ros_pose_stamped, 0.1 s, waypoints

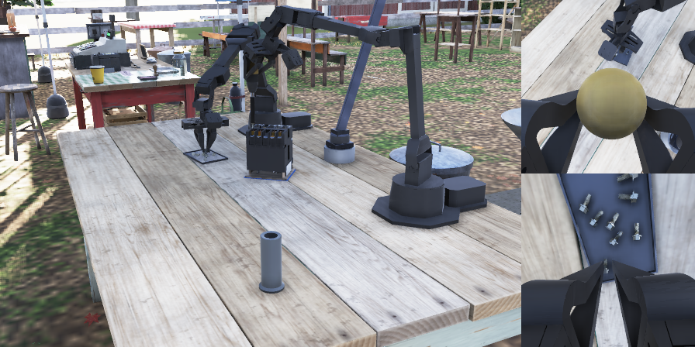R 397 -188 40, 3 -5 -100, -100 1 -3, 10. L 316 36 303, 27 -47 -84, -86 -51 1, 35. Camera 897 1484 525, -36 -88 -31, -92 39 -2
right_pose: {position: {x: 0.3969, y: -0.1876, z: 0.0396}, orientation: {x: 0.702, y: -0.712, z: 0.028, w: 0.010}}
right_gripper: {position: 0.0098}
left_pose: {position: {x: 0.3165, y: 0.0362, z: 0.3027}, orientation: {x: 0.833, y: -0.475, z: 0.247, w: 0.144}}
left_gripper: {position: 0.0353}

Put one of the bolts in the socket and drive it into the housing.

right_pose: {position: {x: 0.3995, y: -0.1882, z: 0.0365}, orientation: {x: 0.678, y: -0.735, z: 0.020, w: 0.011}}
left_pose: {position: {x: 0.3167, y: 0.0360, z: 0.3027}, orientation: {x: 0.830, y: -0.479, z: 0.248, w: 0.143}}
left_gripper: {position: 0.0254}
